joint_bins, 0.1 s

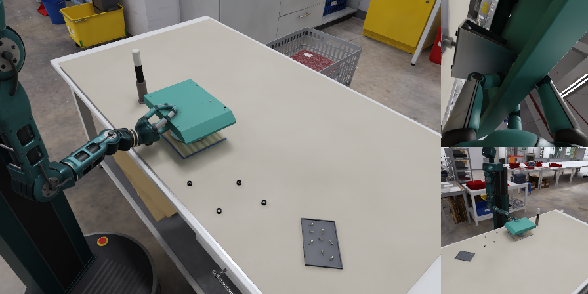R joints -88 -11 93 -68 -29 75, 211 430 133, 47 79 39, -20 -33 92, 0, tips 0 -9 144, 7 4 152, -8 4 152. Torso joints 645. Base. Camera 717 -390 813, -28 69 -67, 93 38 1

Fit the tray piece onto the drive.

132 128 129 133 133 121 0 128 128 128 128 128 128 128 128 128 128 128 128 128
